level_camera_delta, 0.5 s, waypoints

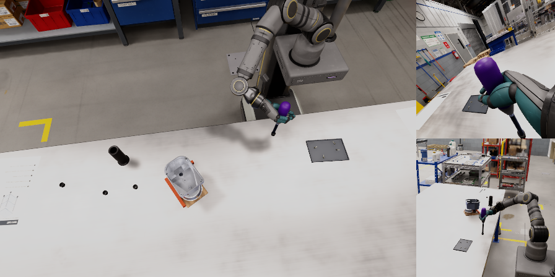R 276 720 468, 95 30 8, 6 6 -100, 0, tips 14 38 103, 18 53 104, 4 42 104. Base. Camera 870, -4 89 46, 100 4 0

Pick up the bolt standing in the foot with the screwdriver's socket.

R496500511500462500501t499505498i500499500m500497499
